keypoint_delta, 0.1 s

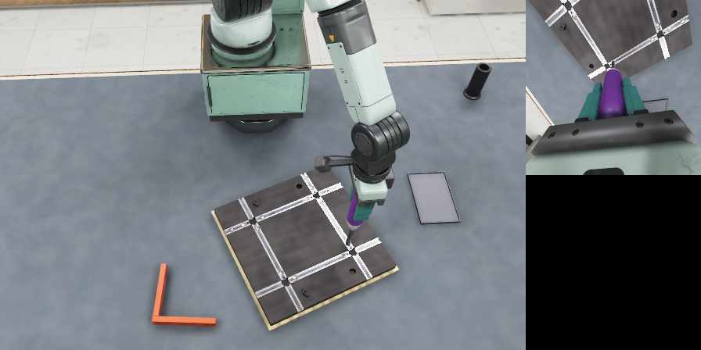R 196 890 563, 0 100 0, -9 0 100, 34. Camera 1071, 0 81 58, 100 0 0

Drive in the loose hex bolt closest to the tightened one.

R500496501499500509501500489
